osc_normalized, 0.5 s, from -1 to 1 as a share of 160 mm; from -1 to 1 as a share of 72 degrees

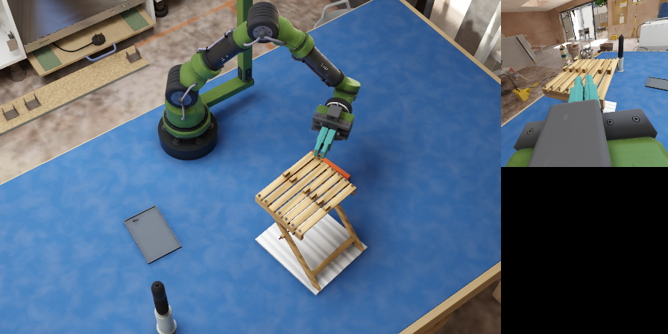R 381 159 232, 56 -83 1, -83 -56 1, 6. Camera 1139 -574 1605, -48 33 -81, 57 82 0

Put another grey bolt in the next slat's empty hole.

[-0.003, 0.002, -0.018, 0.000, 0.000, 0.000, 1.00]
